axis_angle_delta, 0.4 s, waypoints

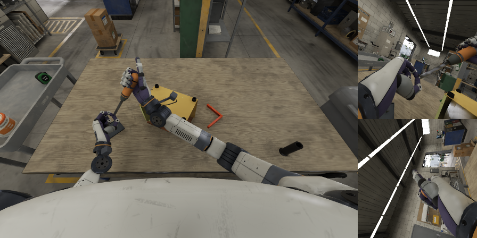R 497 207 429, -8 67 74, 99 15 -3, 0, tips 67 94 79, 21 37 73, 5 32 67, -11 29 65, -28 41 73. L 455 297 220, 90 -38 -21, -43 -73 -53, 0, tips 18 -41 106, 19 -53 107, 6 -45 63, -10 -43 56, -22 -42 51. Base. Head 0 58. Camera 120 0 716, 53 0 -85, 0 -100 0

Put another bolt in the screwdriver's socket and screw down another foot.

right position: -0.1 0.0 0.1; rotation: 0.76 0.65 0.07 0.3; thumb: -0.3 0.2 0.0; index: 0.0 0.0 -0.5; middle: 0.0 0.4 -0.6; ring: -0.1 0.4 -0.5; little: 0.0 0.0 -0.2
left position: -0.1 0.0 0.2; rotation: 0.19 -0.24 0.95 15.8; gripper: 0.0; thumb: 0.1 -0.5 -0.3; index: 0.1 0.6 -0.4; middle: 0.0 0.0 0.0; ring: 0.0 0.0 -0.1; little: 0.0 0.0 0.0
base: 0.0 0.0 0.0
